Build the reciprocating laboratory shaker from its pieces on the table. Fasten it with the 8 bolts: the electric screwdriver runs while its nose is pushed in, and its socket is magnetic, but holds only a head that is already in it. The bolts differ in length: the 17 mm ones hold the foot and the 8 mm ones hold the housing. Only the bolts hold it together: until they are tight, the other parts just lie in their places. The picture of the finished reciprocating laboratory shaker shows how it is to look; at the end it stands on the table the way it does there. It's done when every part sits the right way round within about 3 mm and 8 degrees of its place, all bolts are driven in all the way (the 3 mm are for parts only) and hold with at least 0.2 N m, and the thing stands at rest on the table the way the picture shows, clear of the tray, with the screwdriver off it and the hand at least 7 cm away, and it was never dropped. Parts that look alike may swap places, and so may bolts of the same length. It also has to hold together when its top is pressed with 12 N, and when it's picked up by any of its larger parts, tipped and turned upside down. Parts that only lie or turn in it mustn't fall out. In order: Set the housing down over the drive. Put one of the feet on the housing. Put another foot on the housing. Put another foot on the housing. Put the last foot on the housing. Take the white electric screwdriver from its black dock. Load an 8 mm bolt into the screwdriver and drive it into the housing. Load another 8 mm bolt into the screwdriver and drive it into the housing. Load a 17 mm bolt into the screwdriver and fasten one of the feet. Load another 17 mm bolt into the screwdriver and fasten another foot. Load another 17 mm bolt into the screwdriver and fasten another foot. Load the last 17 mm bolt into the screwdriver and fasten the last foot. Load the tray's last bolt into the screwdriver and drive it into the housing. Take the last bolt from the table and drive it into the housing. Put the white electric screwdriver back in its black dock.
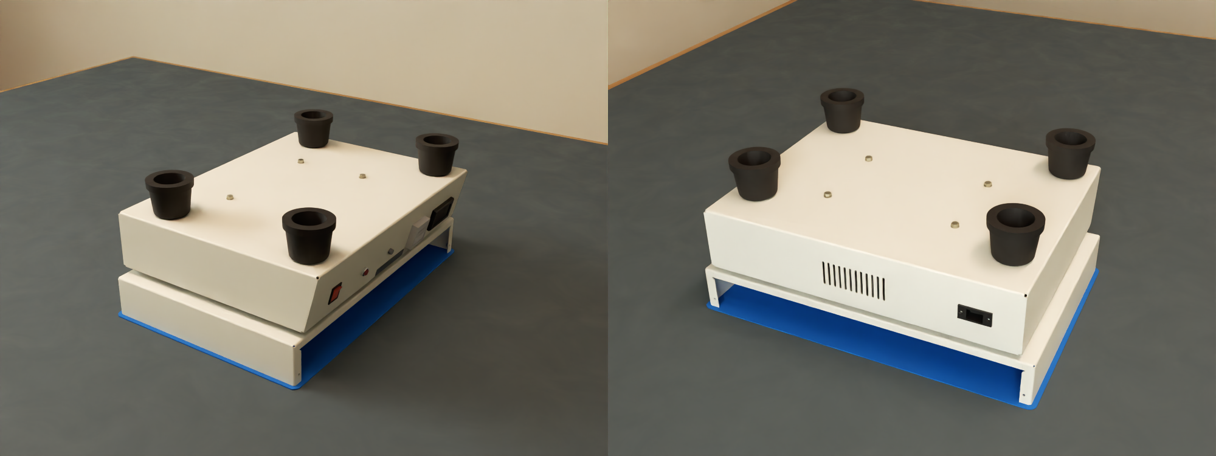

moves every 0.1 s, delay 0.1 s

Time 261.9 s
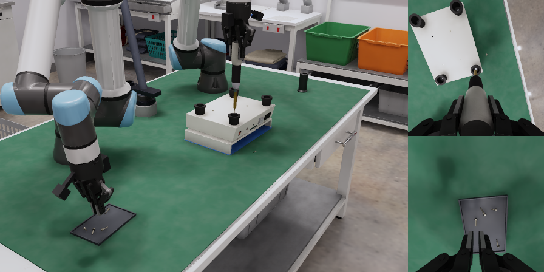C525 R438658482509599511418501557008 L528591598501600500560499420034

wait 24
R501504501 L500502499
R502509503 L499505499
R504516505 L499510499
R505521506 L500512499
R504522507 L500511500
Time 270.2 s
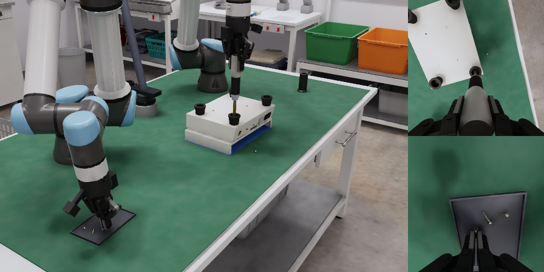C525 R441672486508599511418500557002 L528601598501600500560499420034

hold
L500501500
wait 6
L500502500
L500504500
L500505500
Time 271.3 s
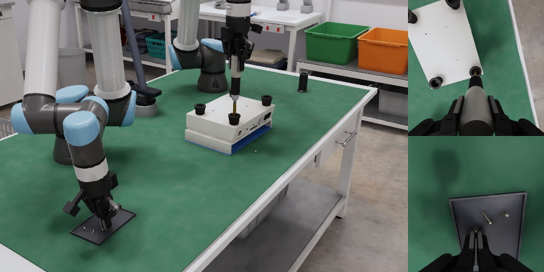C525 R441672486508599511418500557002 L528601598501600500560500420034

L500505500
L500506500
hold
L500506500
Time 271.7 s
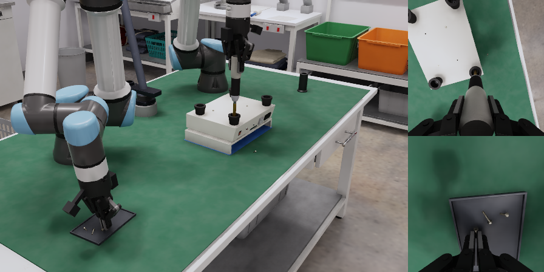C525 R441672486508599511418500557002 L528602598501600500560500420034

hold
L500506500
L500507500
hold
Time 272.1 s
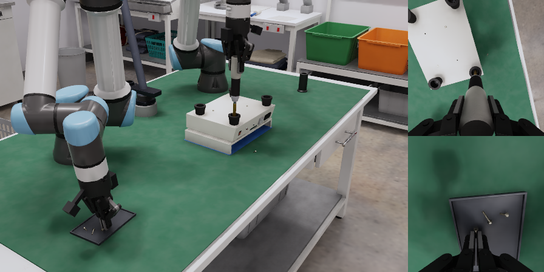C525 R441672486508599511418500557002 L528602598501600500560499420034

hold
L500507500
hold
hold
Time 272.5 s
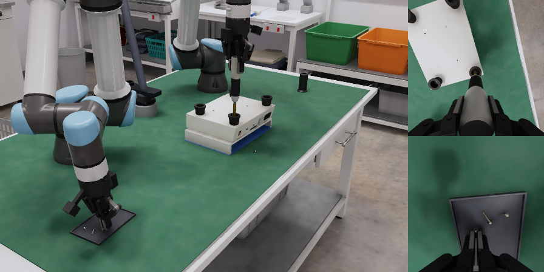C525 R441672486508599511418500557002 L528602598501600500560499420034

L500508500
hold
L499507500
hold
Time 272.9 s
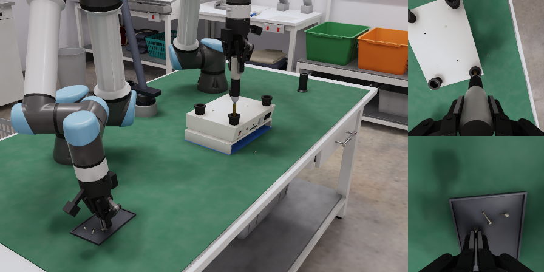C525 R441672486508599511418500557002 L528602598501600500560499420034

hold
L500507500
hold
L500508500
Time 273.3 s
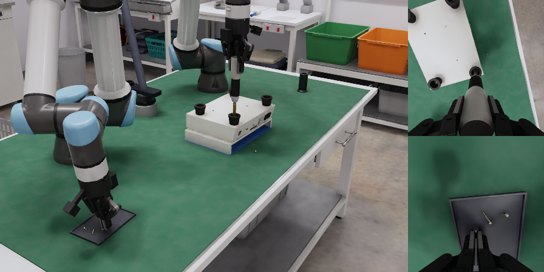C525 R441672486508599511418500557002 L528602598501600500560499420034

hold
L500507500
hold
hold
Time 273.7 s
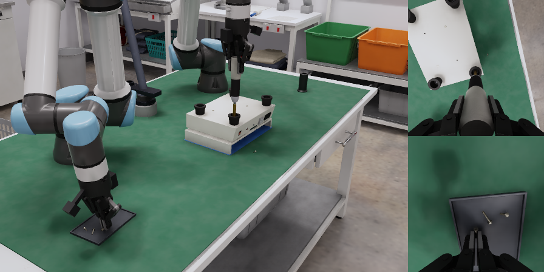C525 R441672486508599511418500557002 L528602598501600500560499420034

L499507501
hold
L500507500
L500508500
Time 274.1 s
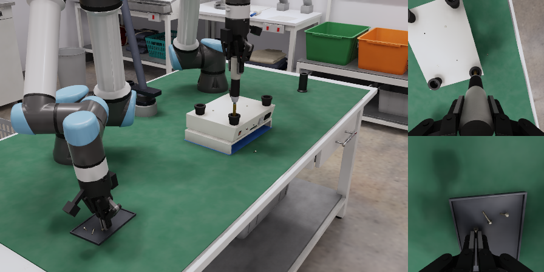C525 R441672486508599511418500557002 L528602598501600499560499420034

hold
hold
L500507500
hold
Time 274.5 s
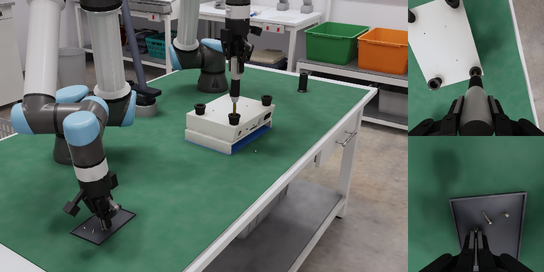C525 R441672486508599511418500557002 L528603598501600499560499420034

hold
L499507501
hold
L499507500
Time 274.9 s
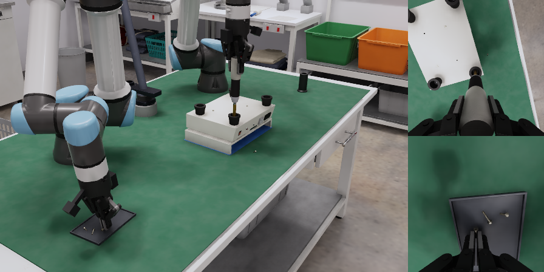C525 R441672486508599511418500557002 L528603598501600499560499420034

hold
L500507500
hold
L500507501500500500500
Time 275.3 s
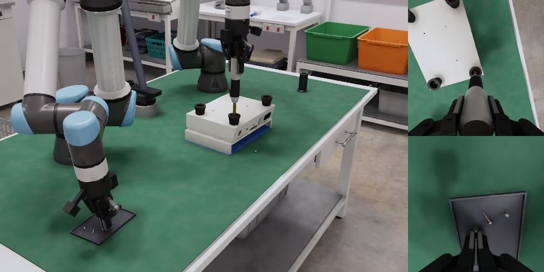C525 R441672486508599511418500557002 L528603598501600499560499420034

hold
L500508500
hold
L499507500
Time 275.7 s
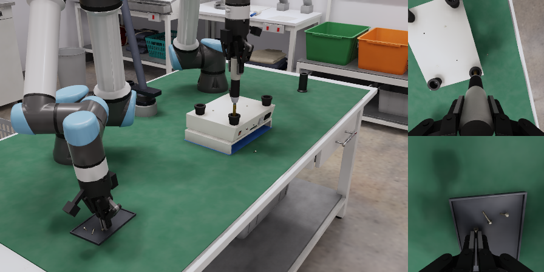C525 R441672486508599511418500557002 L528603598501600499560499420034

hold
hold
L500507500
hold
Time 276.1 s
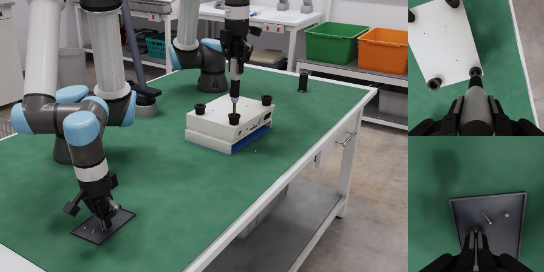C525 R441672486508599511418500557002 L527603598501600499560499420034

hold
L500507501
hold
L500507500
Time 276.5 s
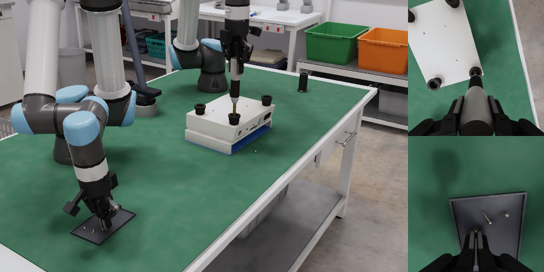C525 R441672486508599511418500557002 L528603598501600499560499420034

hold
hold
L499508501
hold
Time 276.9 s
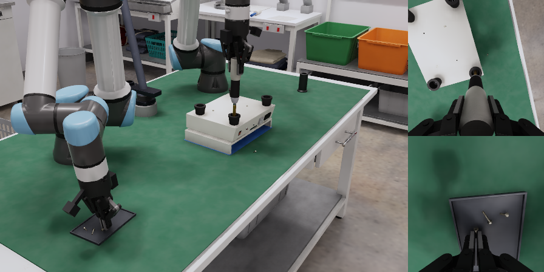C525 R441672486508599511418500557002 L528603598501600499560499420034

L500507500
L500507500
hold
hold
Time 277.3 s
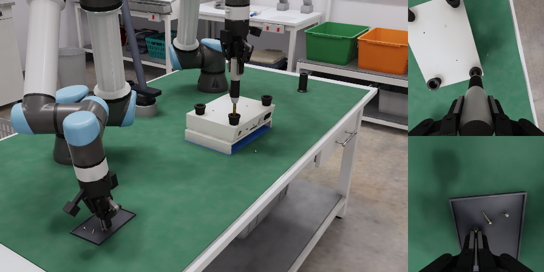C525 R441672486508599511418500557002 L528603598501600499561499421034

L500508500
hold
hold
hold
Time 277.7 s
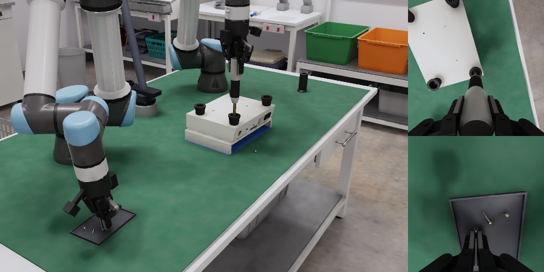C525 R441672486508599511418500557002 L528603598501600499560499420034

hold
hold
hold
hold
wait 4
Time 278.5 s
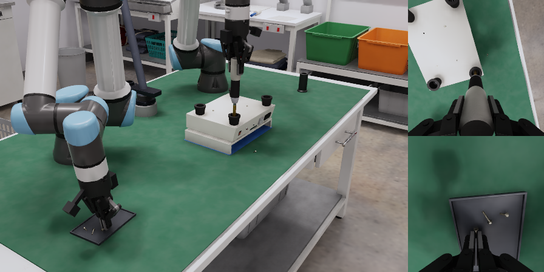C525 R441672486508599511418500557002 L528603598501600499560499420034

hold
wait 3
R500500500
R500497500 L499506500
R500493500 L499503500
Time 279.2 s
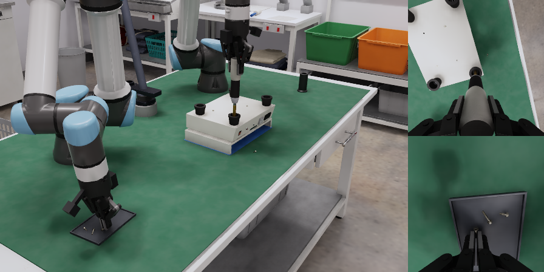C525 R441672486508599511418500557002 L528603598501600499560499420034

R502487502 L499496501
R505483504499498499500 L500488501
R513481509498494496500 L501480500500501501500
R521482515497490493500 L503471498500504500500
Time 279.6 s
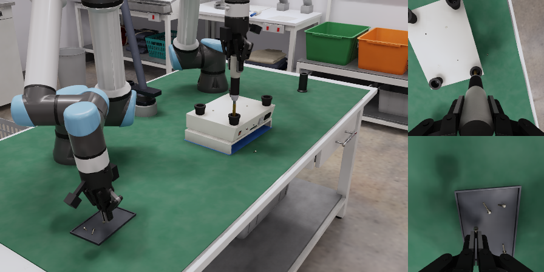C525 R443666487510599510416502555002 L527600598501600499560499420034

R530484521495486490500 L506469496500510500500
R537486526493483488500 L510471493500516500500
R540487528491482487500 L515474490500523501500
R541488531491482486500 L519476488500528501500
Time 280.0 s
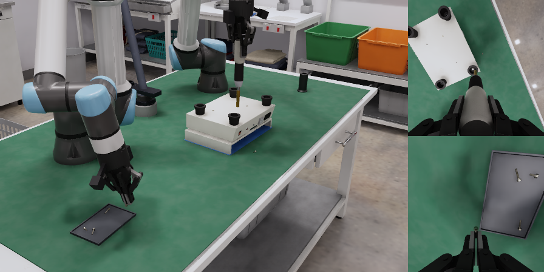C525 R457659497523597505408520534002 L531587596501600499544499410034

R541489531490482486500 L521478487500531500500
R541489531488482487500 L520479486500532500500
R540487531487482487500 L516482488501528500500
R540486530487482487500 L511487491501523500500
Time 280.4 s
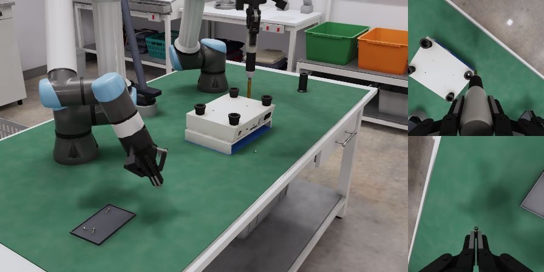C525 R474654511541591498409541504002 L540578590499600499499499400034

R541487530486483488500 L503494495500517500500
R542488532486483488500 L497499498499510500500
R539488534485484488500 L494501500499505500500
R535487536484485488500 L495502501
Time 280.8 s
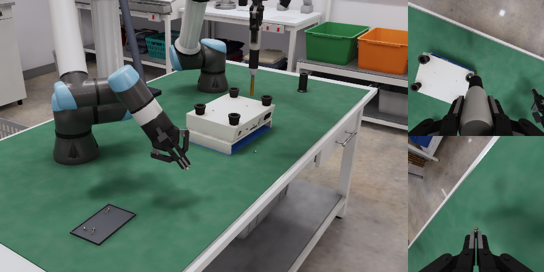C525 R492648525557582492420553471002 L540576588499600499477498403034

R530486539483485488500
R527485542482485489500 L499500500
R524485544481486489500
R523485546481487489500
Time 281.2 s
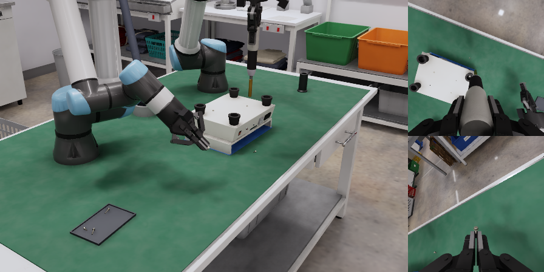C525 R505642542571569486439552441002 L539577589499600498476498403034

R521485547481488490500
R520485547480489490500
R520486546480490490500
R521487547479490490500
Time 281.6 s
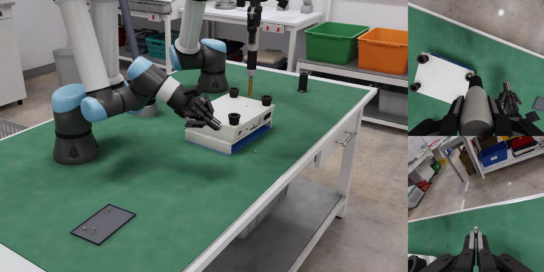C525 R514635562583553481457537418002 L539577589499600498476498403034

R522487548478491490500
R522487546479492491500
R523489540481494492500
R523493532484496493500
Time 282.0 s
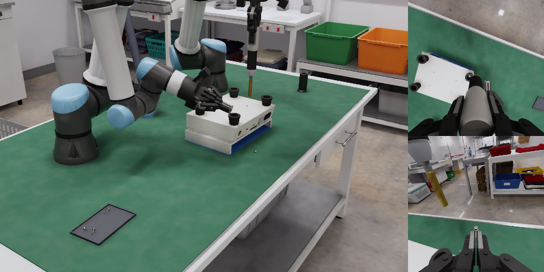C525 R523629583591535478472513405002 L539577589499600499476498403034

R521496521489497495500
R518499511493498497500
R513501504
R507501500
